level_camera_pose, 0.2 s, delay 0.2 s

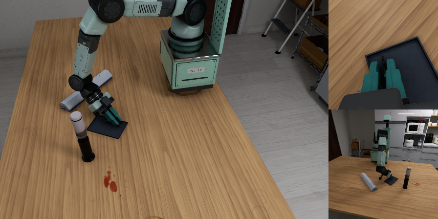R -190 838 788, 62 71 -35, -49 0 -87, 13. Camera 859, 1 70 72, 100 -2 0
R453709447562571465451500413013

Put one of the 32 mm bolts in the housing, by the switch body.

R453710447562571465451500413000
